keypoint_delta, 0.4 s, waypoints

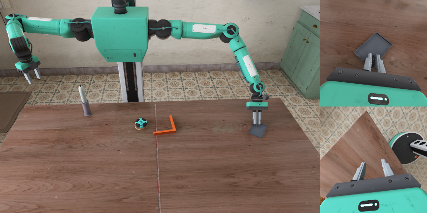R -705 722 1077, 0 100 1, 43 0 90, 48. L 571 967 975, -3 72 -69, -100 0 3, 12. Base. Camera 989, 0 65 76, 100 0 0

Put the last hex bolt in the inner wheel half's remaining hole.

R500500500500500500500500500 L500504500 B500500500
